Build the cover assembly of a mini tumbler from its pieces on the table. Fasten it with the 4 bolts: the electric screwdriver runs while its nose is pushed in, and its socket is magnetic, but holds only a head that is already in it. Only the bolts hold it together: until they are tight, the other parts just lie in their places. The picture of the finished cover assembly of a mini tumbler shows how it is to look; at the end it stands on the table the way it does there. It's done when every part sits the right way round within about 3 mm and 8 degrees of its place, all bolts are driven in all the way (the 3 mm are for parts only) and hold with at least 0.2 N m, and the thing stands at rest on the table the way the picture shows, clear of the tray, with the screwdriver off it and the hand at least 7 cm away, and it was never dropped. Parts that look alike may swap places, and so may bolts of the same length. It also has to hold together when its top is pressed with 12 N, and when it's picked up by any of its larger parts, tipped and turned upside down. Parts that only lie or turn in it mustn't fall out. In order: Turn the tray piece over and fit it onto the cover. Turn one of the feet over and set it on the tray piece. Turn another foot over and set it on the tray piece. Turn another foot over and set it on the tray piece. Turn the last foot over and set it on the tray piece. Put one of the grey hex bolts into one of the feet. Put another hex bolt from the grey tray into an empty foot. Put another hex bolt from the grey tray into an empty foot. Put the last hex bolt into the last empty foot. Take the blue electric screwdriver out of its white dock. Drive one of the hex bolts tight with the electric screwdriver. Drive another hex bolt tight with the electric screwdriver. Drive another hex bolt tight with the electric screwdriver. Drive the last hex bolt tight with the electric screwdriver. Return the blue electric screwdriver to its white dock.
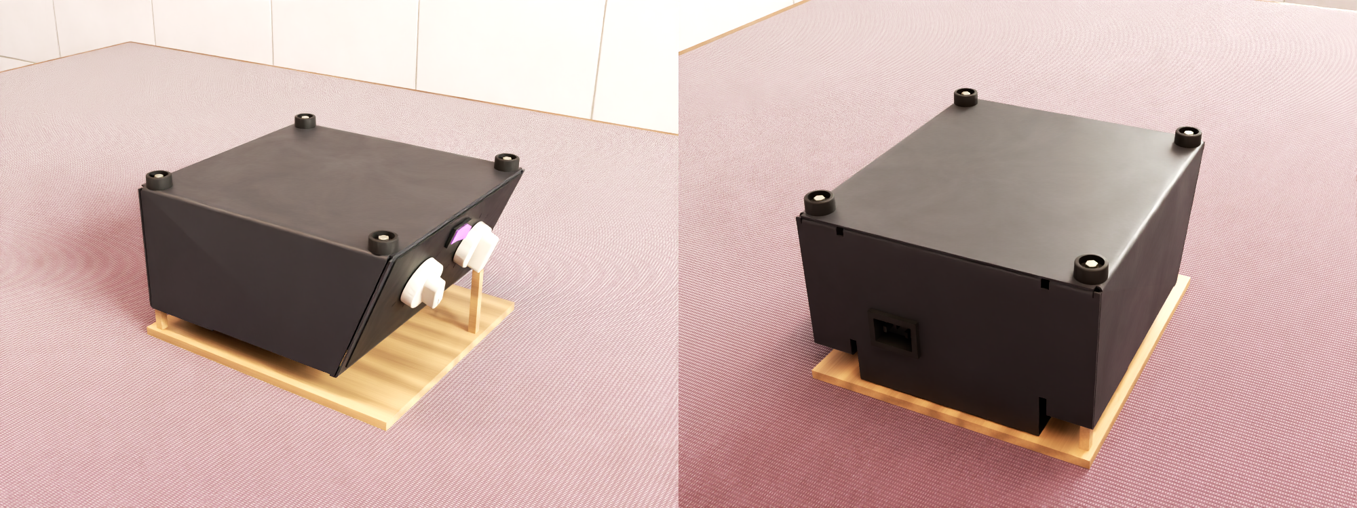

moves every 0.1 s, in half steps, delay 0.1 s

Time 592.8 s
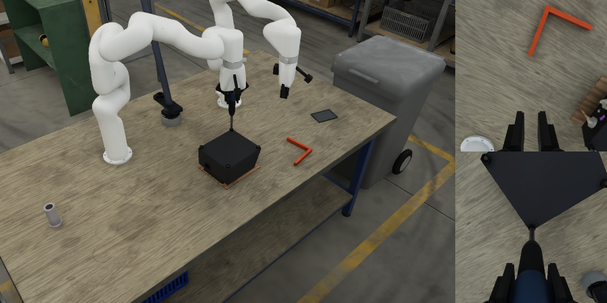C541 R505727594501600502402501482034e398656582 L562733615501600498465499406014e498654700

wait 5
R499506498
R499500498
R499488498
R499474498
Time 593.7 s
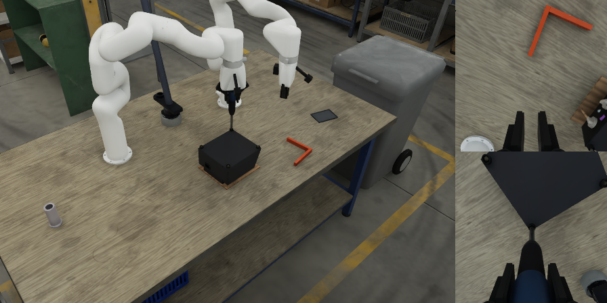C541 R505726594501600502402501482034e398656582 L562733615501600498465499406014e498654700

R500464500
R501460504
R499478502
hold
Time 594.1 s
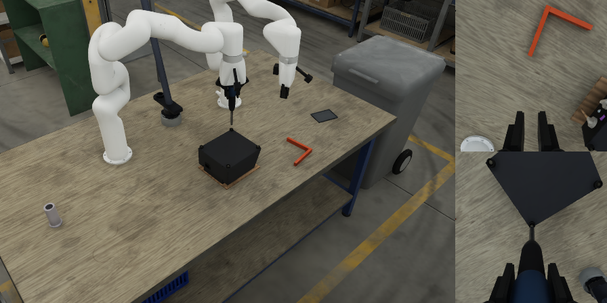C541 R504720594501600501402501482034e397656582 L562733615501600498465499406014e498654700

hold
hold
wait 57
R500500500
R500504500
